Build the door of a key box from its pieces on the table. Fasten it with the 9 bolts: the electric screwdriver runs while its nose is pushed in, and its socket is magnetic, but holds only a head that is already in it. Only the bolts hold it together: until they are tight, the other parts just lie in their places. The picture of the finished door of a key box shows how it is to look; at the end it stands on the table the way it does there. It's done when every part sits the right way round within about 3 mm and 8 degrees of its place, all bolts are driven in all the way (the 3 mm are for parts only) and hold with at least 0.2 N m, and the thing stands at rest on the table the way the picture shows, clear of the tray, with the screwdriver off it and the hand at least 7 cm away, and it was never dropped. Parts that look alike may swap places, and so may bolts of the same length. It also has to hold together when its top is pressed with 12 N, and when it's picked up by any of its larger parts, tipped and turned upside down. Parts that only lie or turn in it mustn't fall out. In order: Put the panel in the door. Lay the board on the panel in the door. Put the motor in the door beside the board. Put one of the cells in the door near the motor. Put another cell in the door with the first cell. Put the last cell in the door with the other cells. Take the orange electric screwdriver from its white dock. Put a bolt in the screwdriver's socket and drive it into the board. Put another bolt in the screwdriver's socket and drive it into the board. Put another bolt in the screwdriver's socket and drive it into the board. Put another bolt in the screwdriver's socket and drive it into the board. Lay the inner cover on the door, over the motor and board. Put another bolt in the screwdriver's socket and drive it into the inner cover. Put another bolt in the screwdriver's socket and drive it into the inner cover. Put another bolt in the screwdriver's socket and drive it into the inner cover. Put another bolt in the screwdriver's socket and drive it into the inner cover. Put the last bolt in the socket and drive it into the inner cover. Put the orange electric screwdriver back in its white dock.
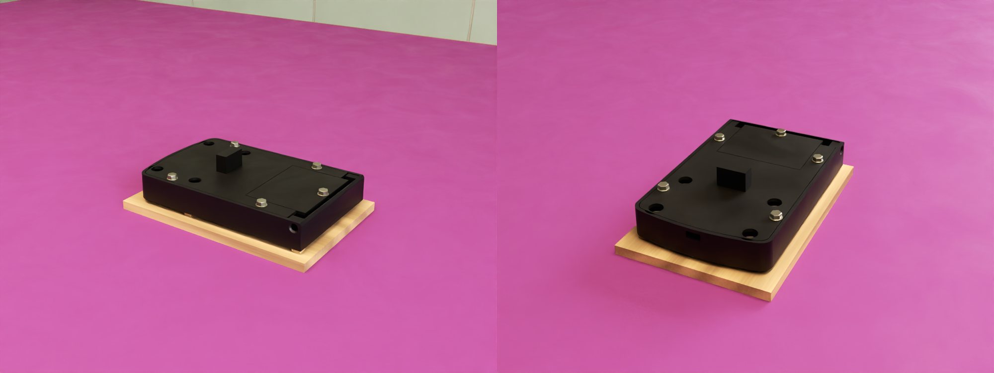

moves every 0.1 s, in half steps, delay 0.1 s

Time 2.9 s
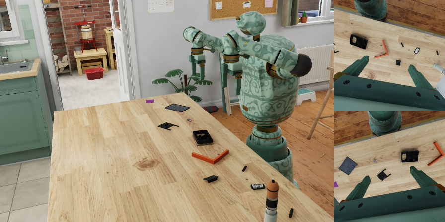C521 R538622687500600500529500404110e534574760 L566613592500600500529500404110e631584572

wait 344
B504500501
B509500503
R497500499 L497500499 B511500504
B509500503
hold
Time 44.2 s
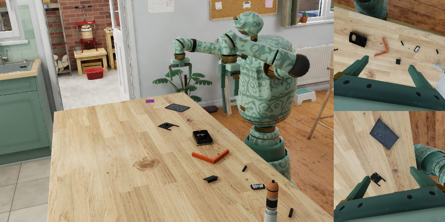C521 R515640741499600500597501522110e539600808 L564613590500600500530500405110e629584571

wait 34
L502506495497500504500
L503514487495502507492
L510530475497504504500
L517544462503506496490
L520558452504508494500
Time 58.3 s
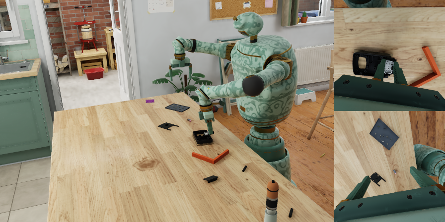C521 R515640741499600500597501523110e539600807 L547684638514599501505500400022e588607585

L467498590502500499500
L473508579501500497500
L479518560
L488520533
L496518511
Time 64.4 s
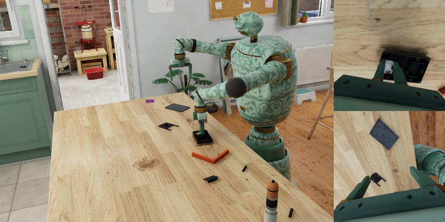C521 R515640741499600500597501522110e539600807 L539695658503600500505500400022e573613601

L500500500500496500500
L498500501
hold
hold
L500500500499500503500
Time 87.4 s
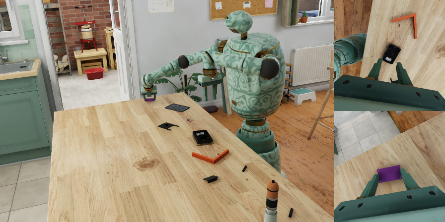C521 R459695812497585553600500506060e523628813 L548639639500600500407500463039e608593598

R528468454493464477500
R537486441492452471500
R539496440492448471500
R539498440490448471500
R540498437490448471500
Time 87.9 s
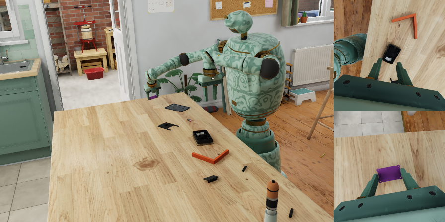C521 R467687800497588547589482541060e524626818 L549640639500600500407500463039e608593598

R539496435490446471500
R537496436489444474500
R537498436490444476500
R538498438490446476500
R540498437488446477500
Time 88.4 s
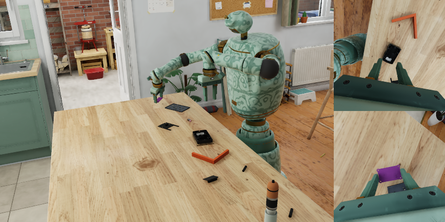C521 R477687783497593538550469581060e524626817 L549639639500600500407500463039e608593598

R538498438489444479500
R537496436490442480500
R537496436489444483500
R538498438490444485500
R539498435490442485500
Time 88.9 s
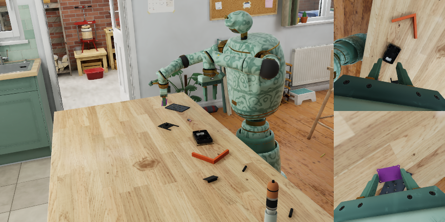C521 R487686766498596528495472596060e523629813 L548639639500600500407500463039e608593598

R538498438490444485500
R540498437488444486500
R538496438489442488500
R538496438490442489500
R540496437488442490500
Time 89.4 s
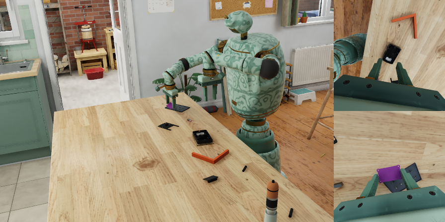C521 R498686748499598518441485579060e523633807 L549639639500600500407500463039e608593598

R538496438489442492500
R539496440490442494500
R541494439490442494500
R540494437488442495500
R540494437487442497500
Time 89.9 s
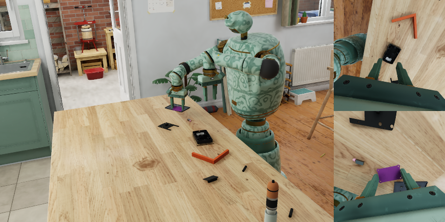C521 R509685731499600508407497536060e523638797 L549639639500600500407500463039e608593598

R539498440488444499500
R532510448490450498500
R524520463493462499500
R512522483496480500500
R503518496
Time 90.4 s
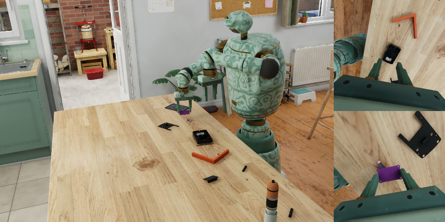C521 R518686716500600499401500487060e526645788 L549640639500600500407500463039e608593598

R500510500
R500504500
hold
hold
hold
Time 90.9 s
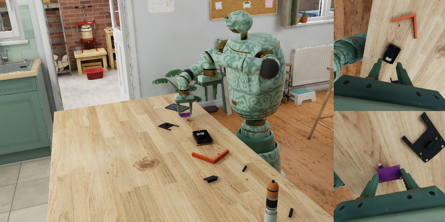C521 R518689715500600498401500485060e528648787 L549639639500600500407500463039e608593598

hold
B500501500
B500507500
B500516500
B500526500
B500536500
B500543500
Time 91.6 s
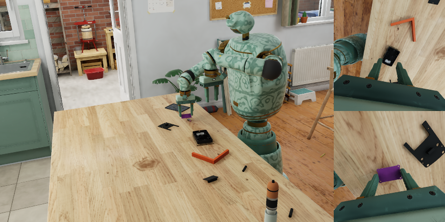C521 R520689709500600498401500485060e530648781 L551639632500600500407500463039e610593592

B500548500
B500552500
B500554500
B500553500
B500550500
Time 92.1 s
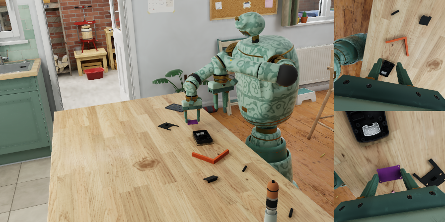C521 R529689683500600498401500485060e538648755 L559639607500600500407500463039e618593566

B500545500
B500539500
B500530500
B500520500
B500510500
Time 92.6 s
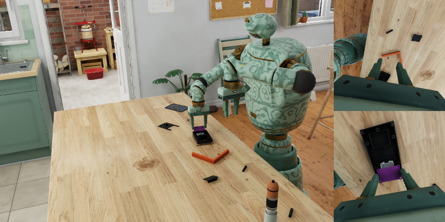C521 R536689661500600499401500485060e545648733 L566640584500600500407500463039e625593544

hold
hold
hold
hold
hold
